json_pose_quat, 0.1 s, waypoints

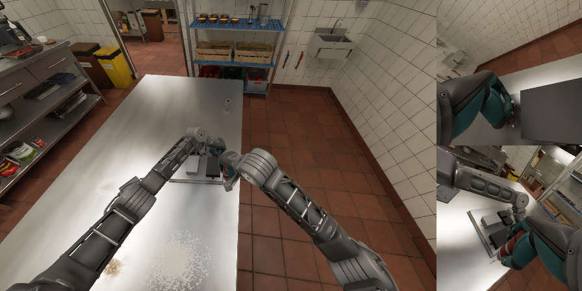R 492 52 969, -2 1 -100, 74 67 -1, 27, tips 14 24 124, 23 65 125, 5 66 126, -10 43 55. L 691 135 790, 1 -2 -100, -58 81 -2, 0, tips 17 -39 106, 19 -50 107, 6 -44 66, -10 -42 59. Base. Head 14 52. Camera 232 19 1485, 59 15 -79, 25 -97 0
{"right": {"position": [0.492, 0.052, 0.969], "rotation": [0.012, -0.406, -0.914, 0.002], "gripper": 0.027, "thumb": [0.014, 0.024, 0.124], "index": [0.023, 0.065, 0.125], "middle": [0.005, 0.066, 0.126], "ring": [-0.010, 0.043, 0.055]}, "left": {"position": [0.691, 0.135, 0.790], "rotation": [0.001, -0.306, 0.952, -0.009], "gripper": 0.000, "thumb": [0.017, -0.039, 0.106], "index": [0.019, -0.050, 0.107], "middle": [0.006, -0.044, 0.066], "ring": [-0.010, -0.042, 0.059]}, "base": [0.000, 0.000, 0.000], "head": [0.253, 0.915]}

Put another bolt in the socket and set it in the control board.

{"right": {"position": [0.491, 0.051, 0.971], "rotation": [0.012, -0.410, -0.912, 0.003], "gripper": 0.012, "thumb": [0.016, 0.055, 0.113], "index": [0.021, 0.050, 0.120], "middle": [0.006, 0.051, 0.120], "ring": [-0.011, 0.042, 0.056]}, "left": {"position": [0.690, 0.134, 0.790], "rotation": [0.001, -0.308, 0.951, -0.009], "thumb": [0.018, -0.041, 0.105], "index": [0.020, -0.047, 0.106], "ring": [-0.010, -0.041, 0.059]}, "base": [0.000, -0.001, 0.000], "head": [0.243, 0.918]}
